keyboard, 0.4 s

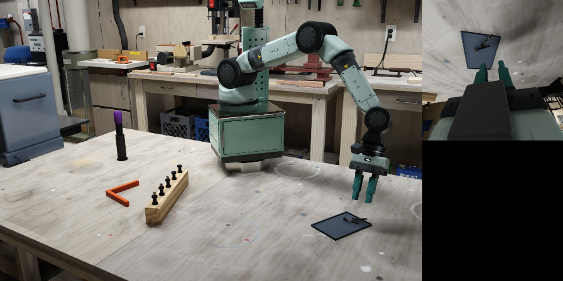R 415 537 1087, -23 93 -29, 78 0 -63, 27. Camera 627, -1 31 95, 100 3 0

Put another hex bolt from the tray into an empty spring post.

> a8 r2 w1 i2 q15 l1
